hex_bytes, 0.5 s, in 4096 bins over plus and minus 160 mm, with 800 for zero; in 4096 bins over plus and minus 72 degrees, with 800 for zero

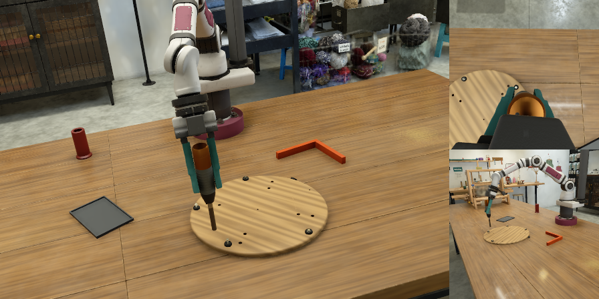R -83 479 816, 10 92 -38, -98 3 -18, 33. Camera 634, -5 45 89, 99 10 0

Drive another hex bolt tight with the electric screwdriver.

7FD80782E7F37FF7FEFFF
